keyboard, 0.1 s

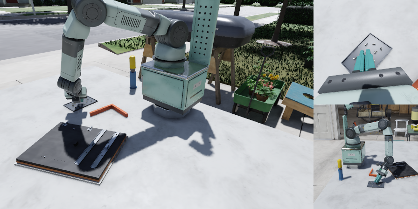R -392 494 934, -14 71 69, 98 -1 21, 6. Camera 527, 1 48 88, 100 -3 0

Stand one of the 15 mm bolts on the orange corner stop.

> d1 r10 k1 e1 x2
